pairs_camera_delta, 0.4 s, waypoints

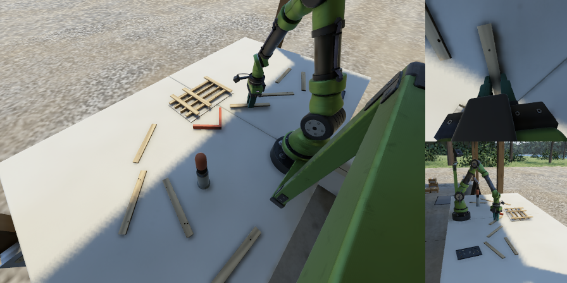R 195 -196 784, 0 59 81, 6 80 -59, 22. Camera 1297, 0 -59 -80

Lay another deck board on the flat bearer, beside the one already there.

position x=-39 y=-53 z=-15 rotation rx=+0.1 ry=+6.5 rz=+8.7 grip=-9
